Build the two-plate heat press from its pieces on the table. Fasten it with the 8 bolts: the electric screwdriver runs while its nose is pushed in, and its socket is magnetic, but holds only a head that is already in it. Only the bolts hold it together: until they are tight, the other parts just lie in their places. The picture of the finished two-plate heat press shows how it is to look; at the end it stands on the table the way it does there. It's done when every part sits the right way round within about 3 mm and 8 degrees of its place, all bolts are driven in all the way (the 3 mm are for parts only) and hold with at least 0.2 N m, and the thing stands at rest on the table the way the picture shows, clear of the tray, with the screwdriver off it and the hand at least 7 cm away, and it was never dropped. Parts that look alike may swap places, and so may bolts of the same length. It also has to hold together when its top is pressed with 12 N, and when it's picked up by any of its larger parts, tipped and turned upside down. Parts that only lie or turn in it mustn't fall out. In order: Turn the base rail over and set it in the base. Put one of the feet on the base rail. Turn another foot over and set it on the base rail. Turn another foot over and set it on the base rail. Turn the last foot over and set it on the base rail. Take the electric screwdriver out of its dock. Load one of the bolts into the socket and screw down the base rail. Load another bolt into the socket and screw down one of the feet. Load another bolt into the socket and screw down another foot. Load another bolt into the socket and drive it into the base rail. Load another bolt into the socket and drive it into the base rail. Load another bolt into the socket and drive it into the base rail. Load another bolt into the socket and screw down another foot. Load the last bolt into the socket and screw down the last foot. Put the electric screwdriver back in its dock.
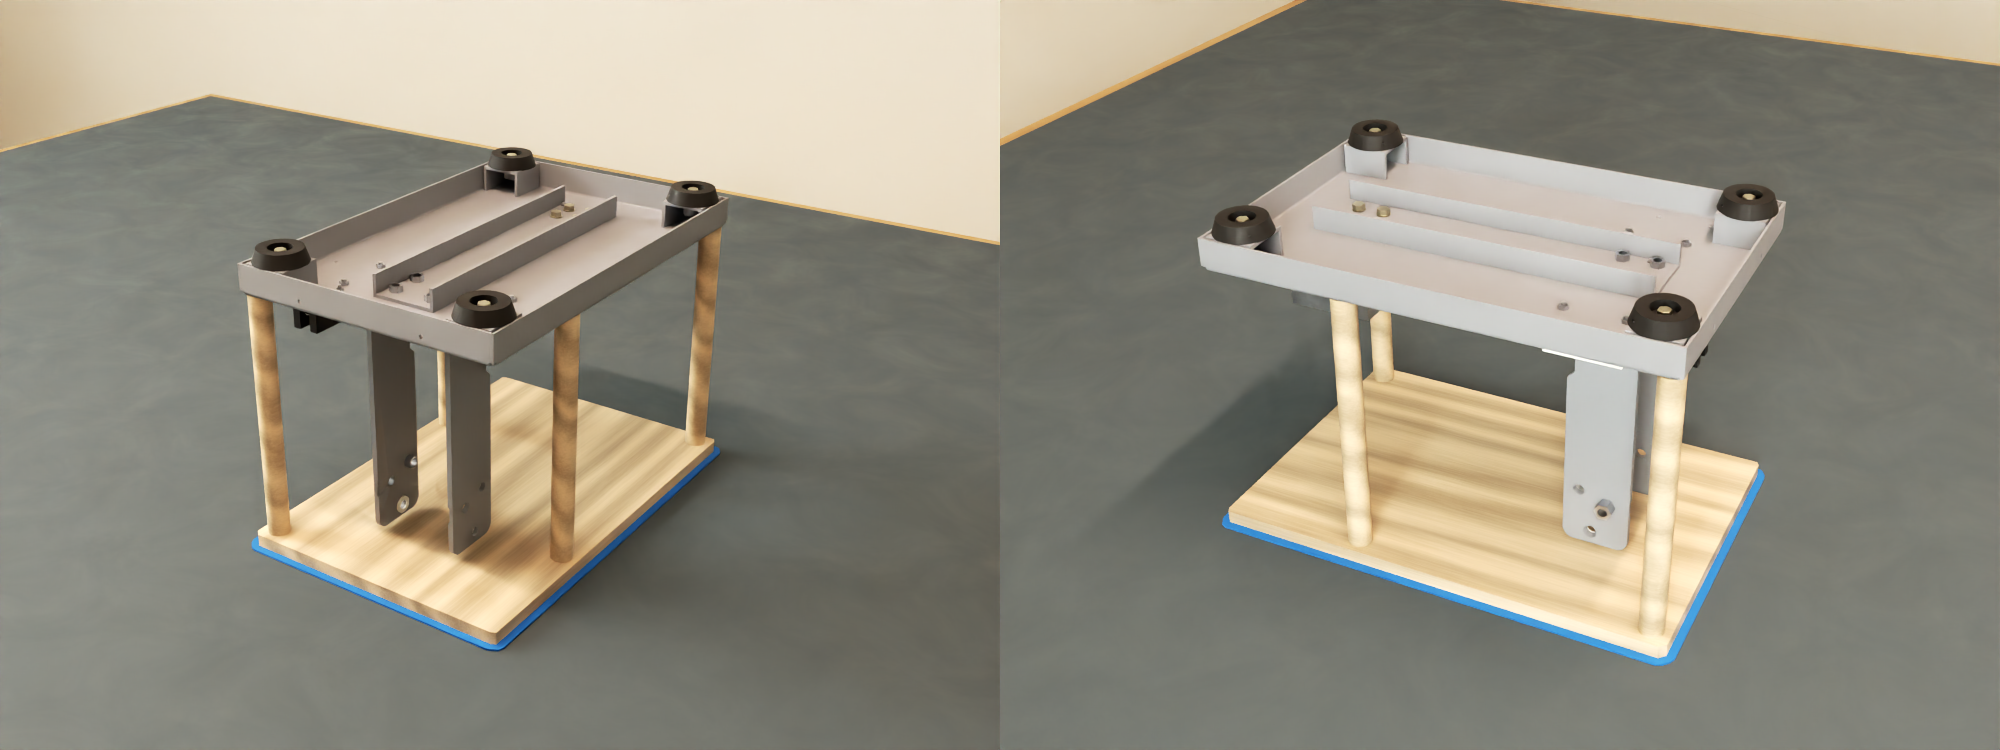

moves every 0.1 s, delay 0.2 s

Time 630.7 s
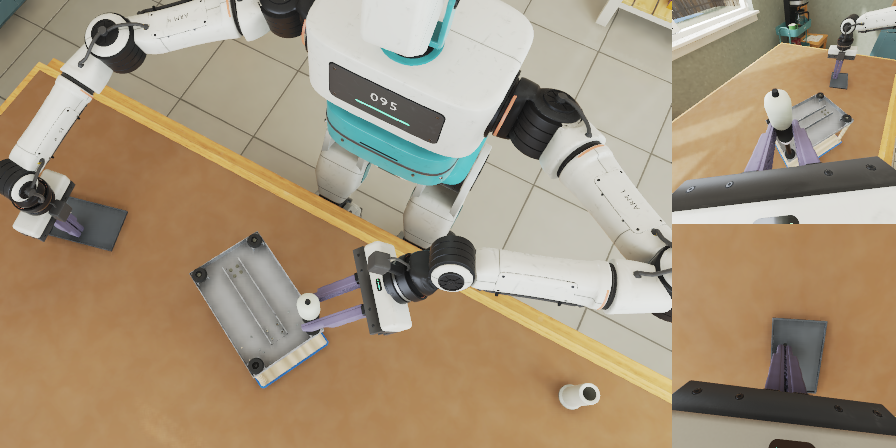C571 R359806353500600500531500595001e403721412 L487739293422561486482501598029e615694295

R504468500500470500500 L500507500
R506466500500461500500 L500508500501500499500
R508468502500456500500 L501508500
R511471502500453500500
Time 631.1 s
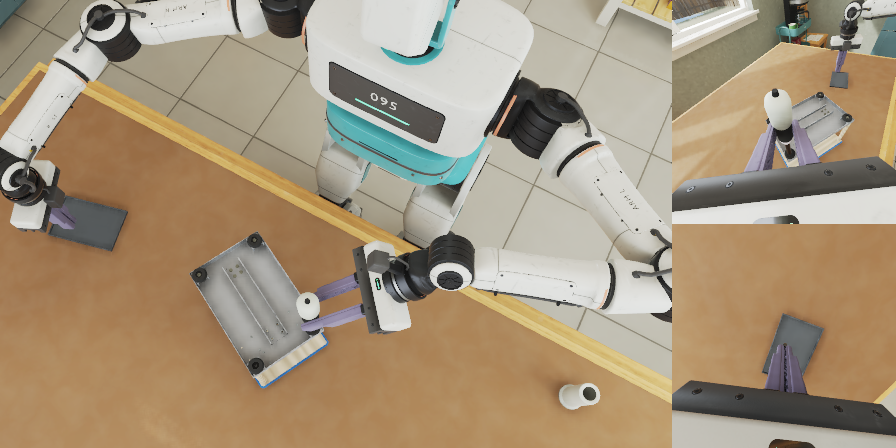C571 R361793353499600500489500599001e402716416 L487740293423562485483501598029e614694295

R514473502499451500500 L501507500
R515476501497451502500 L501507500
R516480500494452504500 L501507500
R518483499490455505500
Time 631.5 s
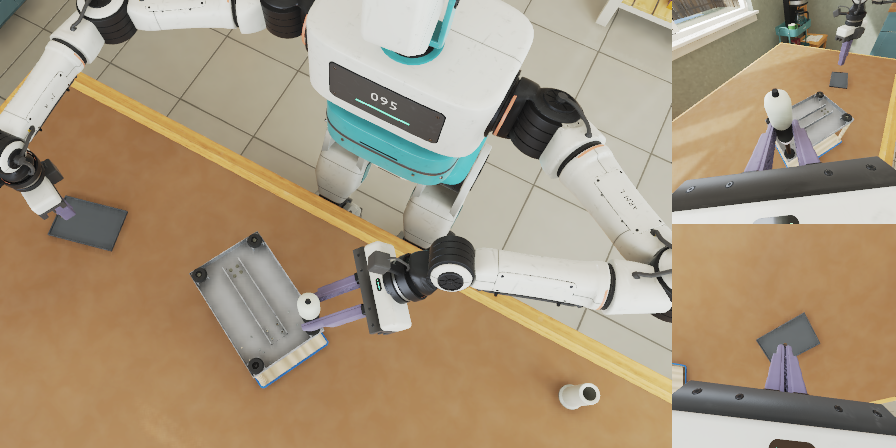C571 R367781353497600496426501567001e402713424 L487740293422561486483501598029e615695295

R519484498486459504500
R522486497482460502500
R525488496480458500500 L500507500
R527488497480458497500
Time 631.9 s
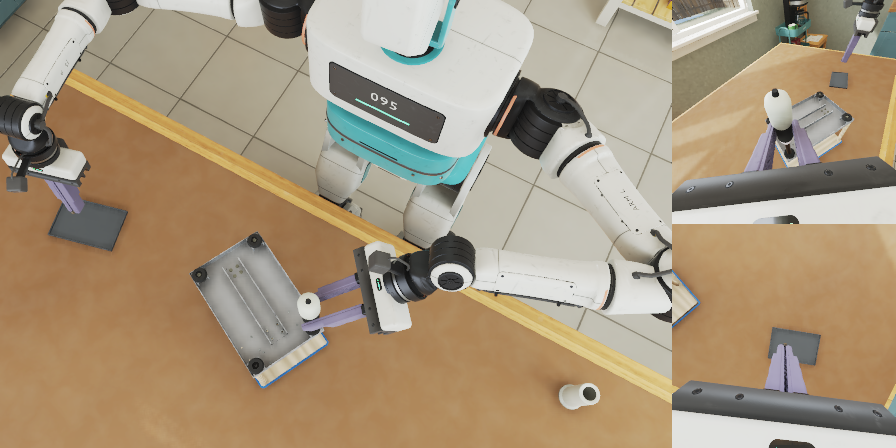C571 R376773353499597475400501509001e403712440 L487740293422561486483501598029e615695295

R527489498481459494500 L500507500
R528491499481460491500 L500507500
R530492500482459488500
R535491500482460484500e493505475
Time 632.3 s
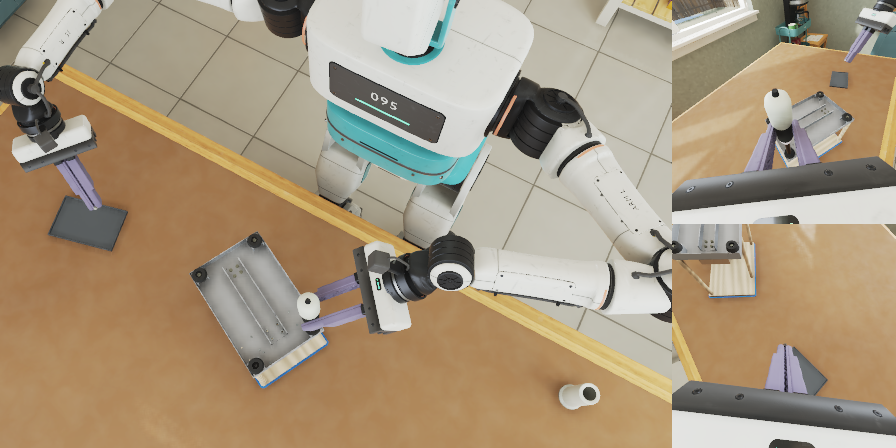C571 R389768353528585456414501449001e406712448 L487740293422561486483501598029e614695295

R539491500482465479500 L500507500
R541491499482474475500
R541491497482483472500 L500508500
R539489494484491471500
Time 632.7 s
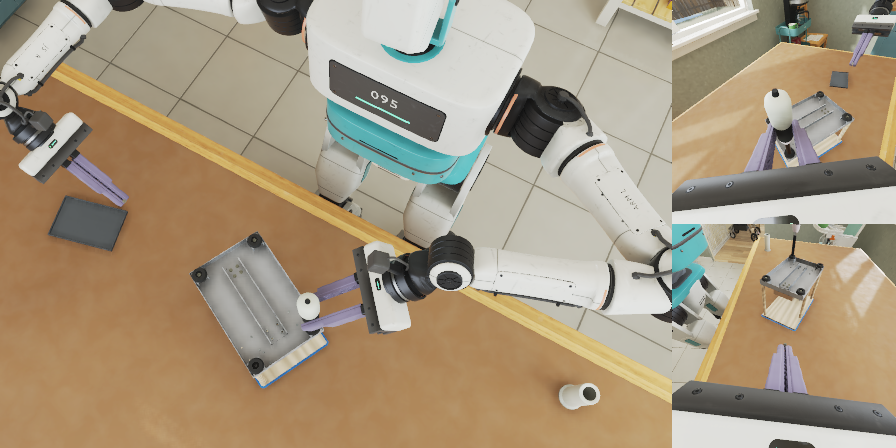C571 R405764354572557461451501413001e403717437 L487740293422562486483501598029e614694295

R537489491486496472500
R530491489489499478500e501514494
R521494489493500485500
R513495491497500492500
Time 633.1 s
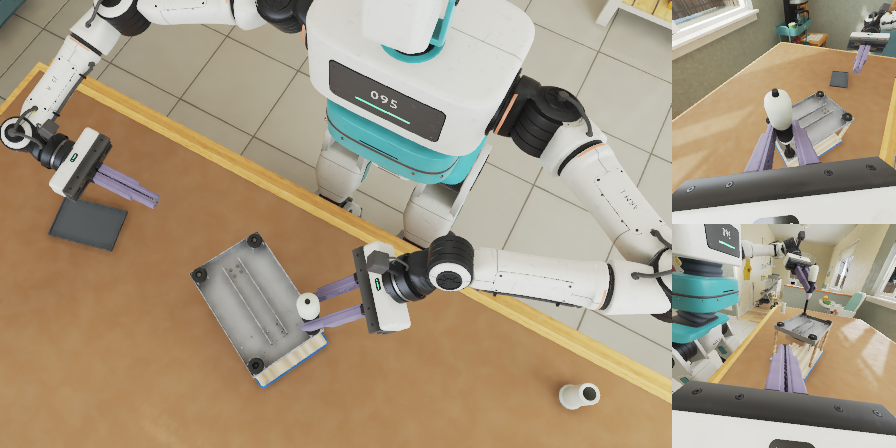C571 R420760351590516459459500409001e404725433 L487741293423562486483501598029e614694295

R508498495
R503499497
hold
hold
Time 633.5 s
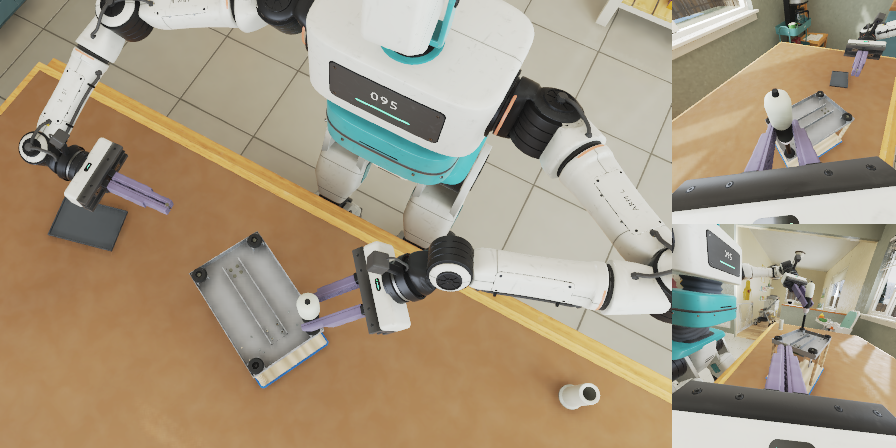C571 R424758348591509459459500409001e404726432 L487741293423562486483501598029e614695295

L500507499
hold
hold
L501507500
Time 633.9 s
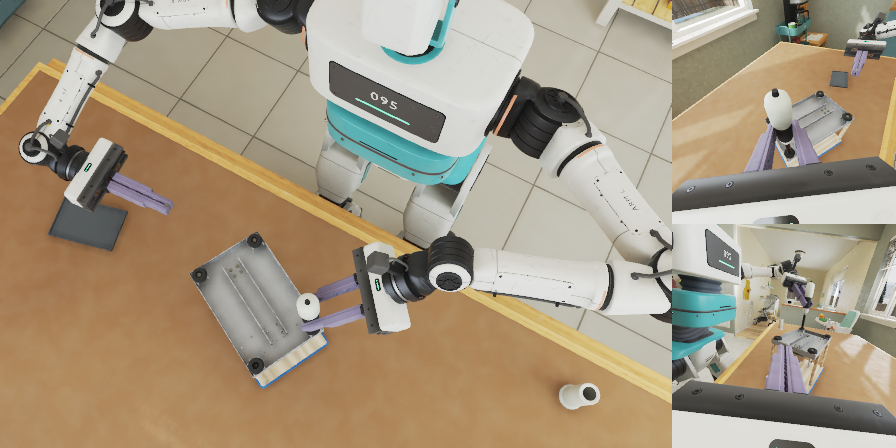C571 R424758348591509459459500409001e404726432 L487741293423562486483501598029e614695295

hold
L500507500
L500507500501500498500
hold
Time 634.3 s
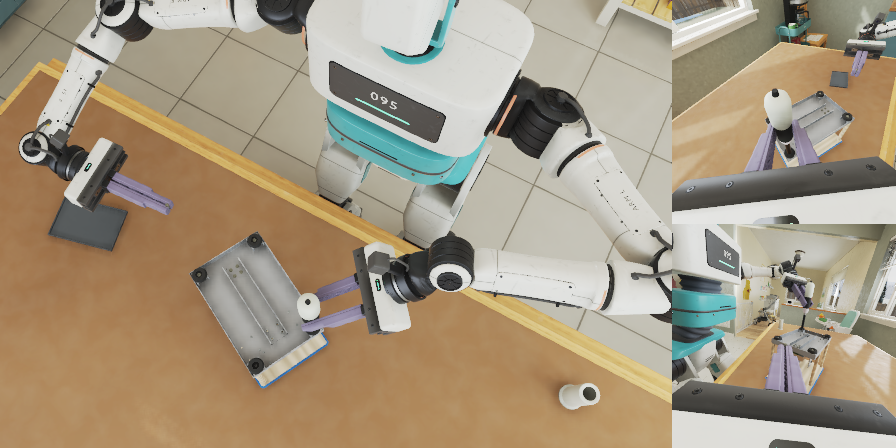C571 R424758348591509459459500409001e404726432 L487741293422561486483501598029e614695295

L500507499
hold
hold
hold
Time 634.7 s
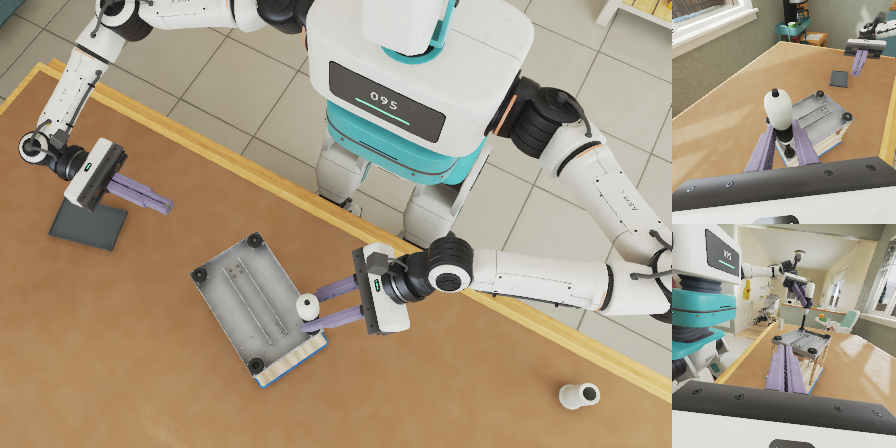C571 R424758348591509459459500409001e404726432 L487741293423562486483501599029e614695295

hold
hold
hold
hold
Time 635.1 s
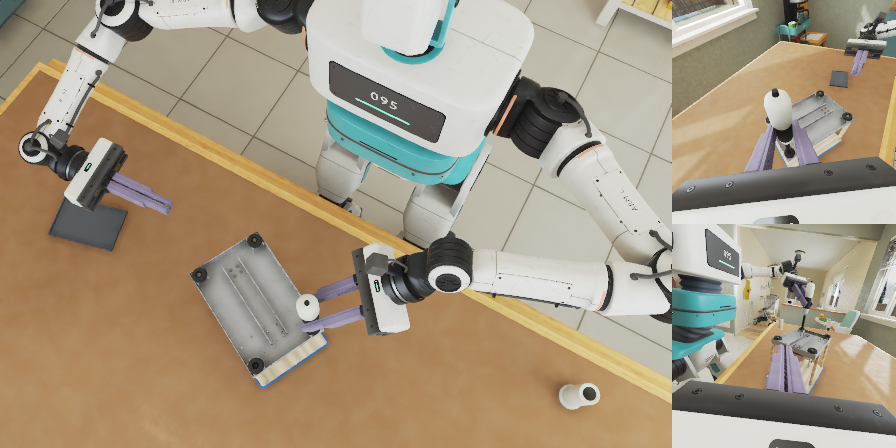C571 R424758348591509459459500409001e404726432 L487741293423562486482500598029e614695295

hold
hold
hold
hold
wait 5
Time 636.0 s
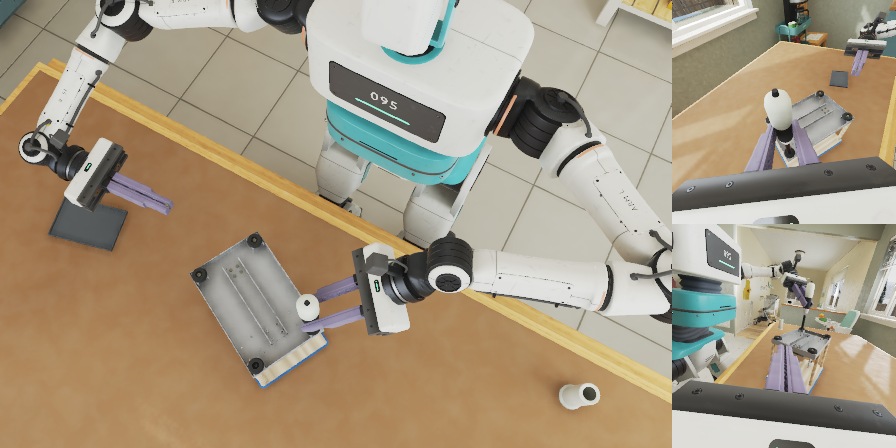C571 R424758348591509459459500409001e404726432 L487741293423562486483501598029e614695295

hold
hold
hold
hold
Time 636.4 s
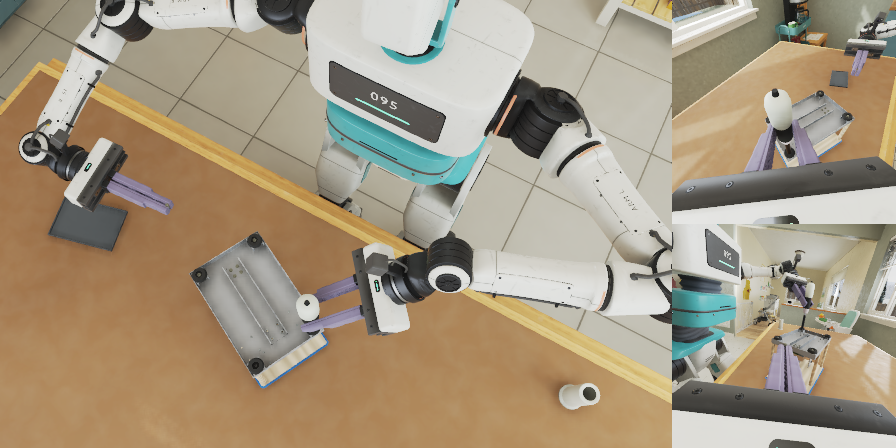C571 R424758348591509459459500409001e404726432 L487741293423562486483501598029e614695295

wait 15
L501503499
L501499500
L500491501
L497482503500501499500
L492470507500503499500
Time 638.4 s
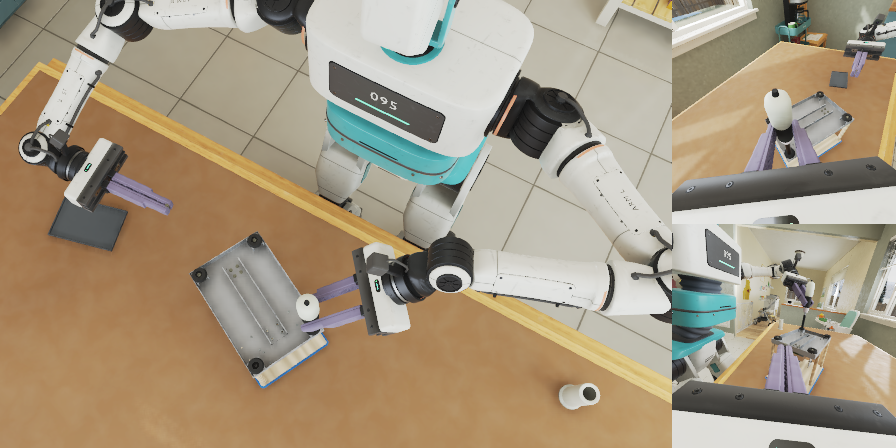C571 R424758348591509459459500409001e404726432 L487740293423562486483500598029e614694295

L485468512500504500500e485481500
L475469518500505501500
L467472523500505501500
L465477526499505501500
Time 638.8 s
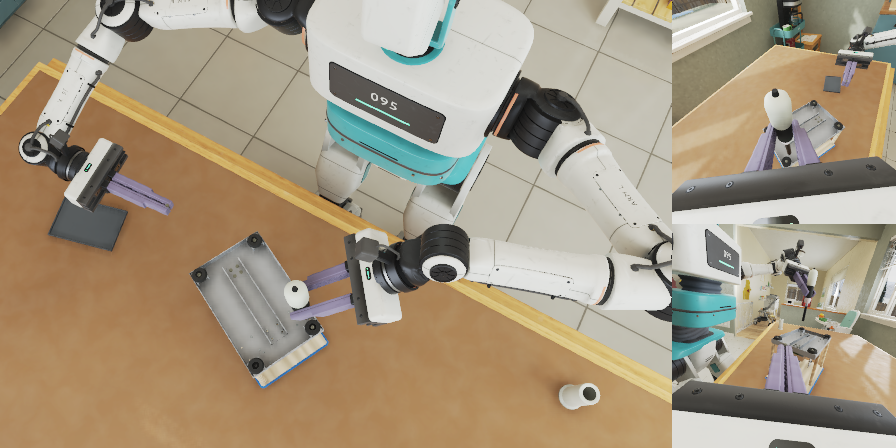C571 R424758348591509459459500409001e404726432 L480727298423563491488500599029e607687294

L465482527499504501500
L465485529500504501500e462483502
L464486532500504501500
L464487532500504501500
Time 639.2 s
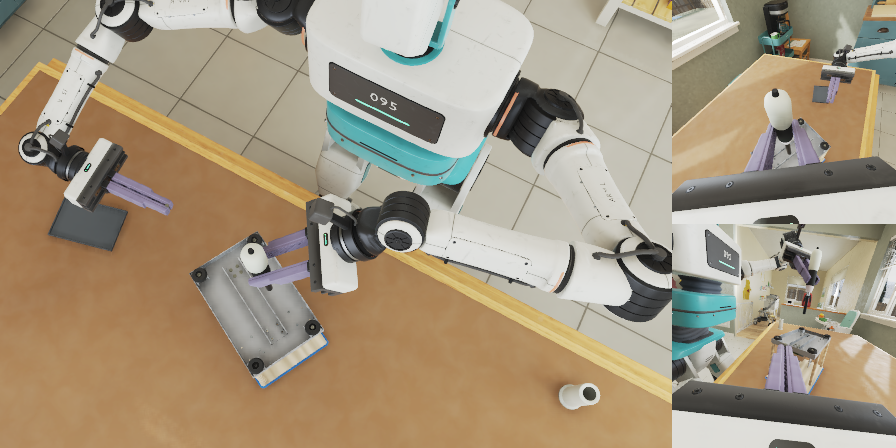C571 R424758348591509459459500409001e404726432 L465719310423563496495501600029e590679294

L464489530500504501500
L464491530500504501500e461490510
L463492532500504502500
L462494532500504501500
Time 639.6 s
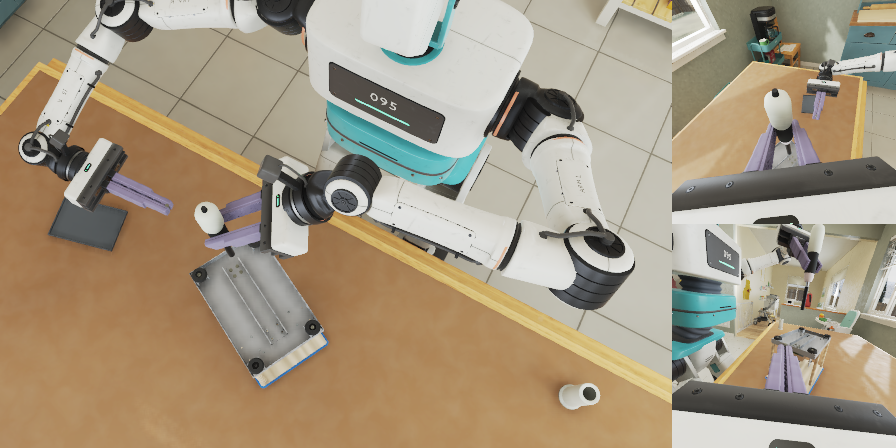C571 R424758348591509459459500409001e404726432 L449714324422563500501501600029e572674297

L461496530500504501500
L462500529500505501500
L464505528500506501500e464504516
L468511525500505501500
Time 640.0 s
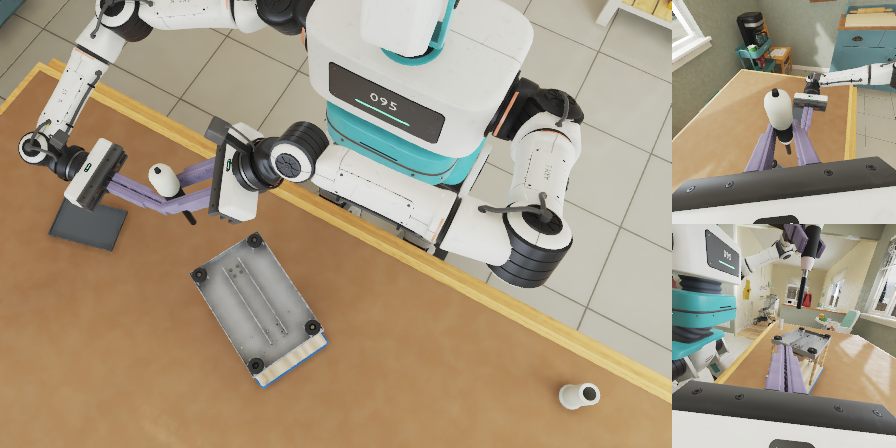C571 R424758348591509459459500409001e404726432 L432713337422563506508501600029e554673304

L474515521500505502500
L482517514500504502500
L489517508500503501500
L495513503
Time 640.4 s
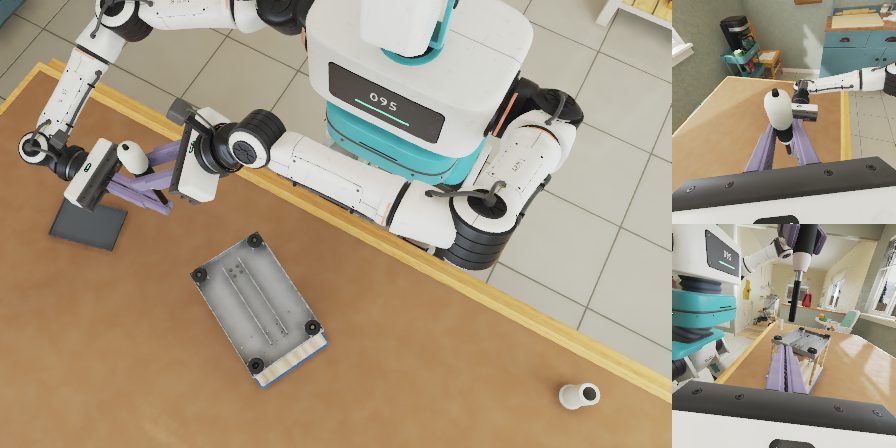C571 R424758348591509459459500409001e404727432 L419720347422562512516501599029e542677309

L499508501500501500500
hold
hold
hold
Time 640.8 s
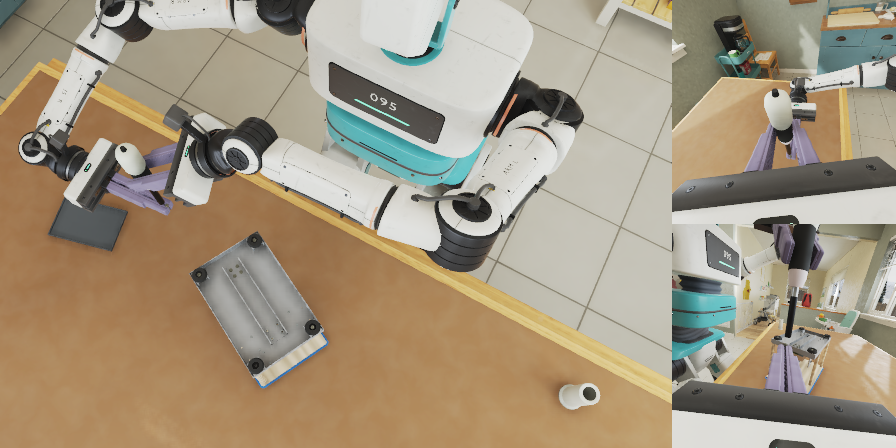C571 R424758348591509459459500409001e404727432 L419724348422562513517501599029e540680309

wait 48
R500499500
R499498500
R497496500
R497494500
R498493499
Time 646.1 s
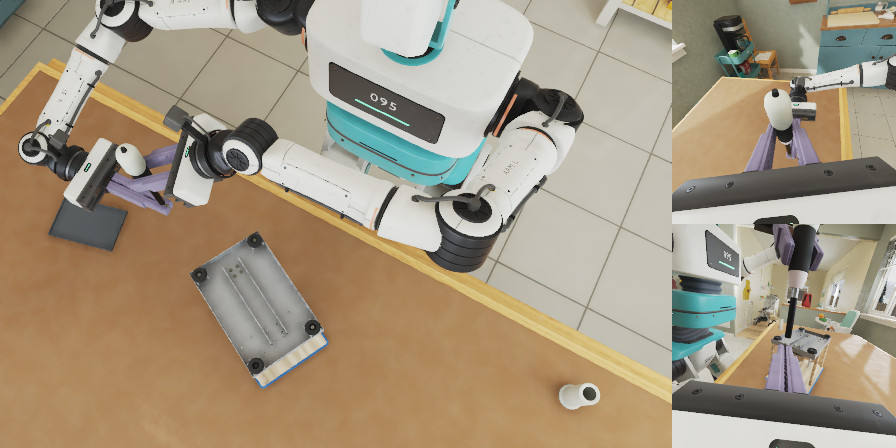C571 R424758348591509459459500409001e404726432 L419724348422562513517501599029e540680309

R499492500
R500492500
R501493500
R500493500
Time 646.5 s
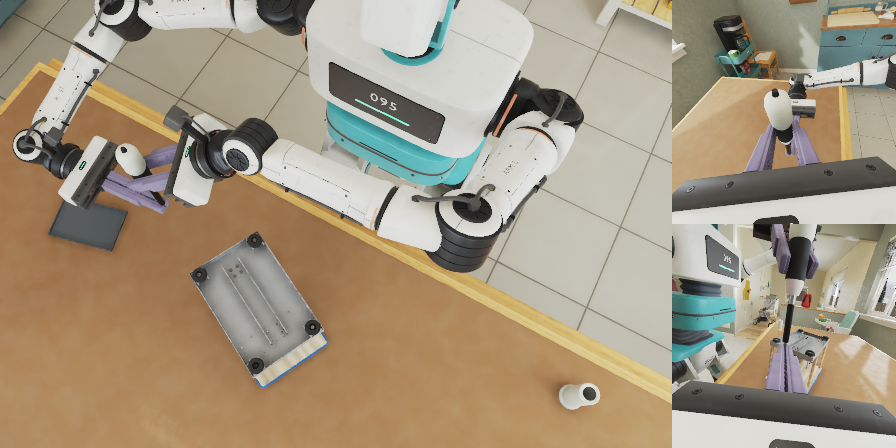C571 R423754348591509459459500409001e403725433 L418723348422562513517501599029e540680309

R499493500
R499493500
R499494499
hold
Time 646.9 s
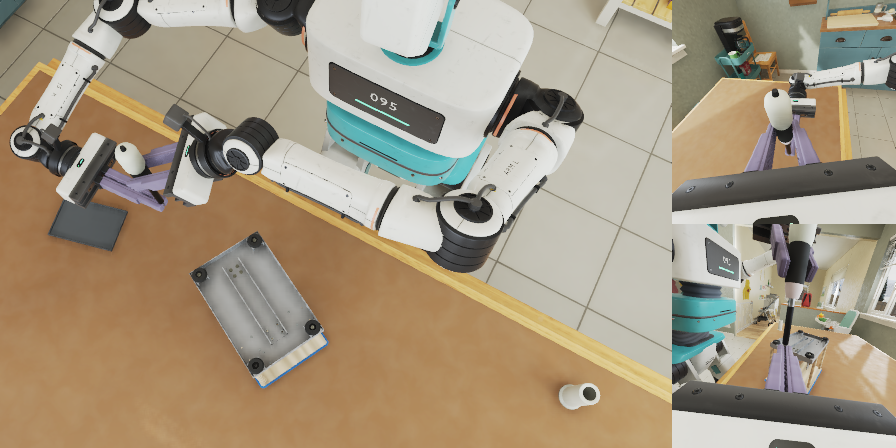C571 R423753348591510459459500409001e403725433 L418722348422561513517501599029e541679309

R501497499
hold
R501498501
R501498502
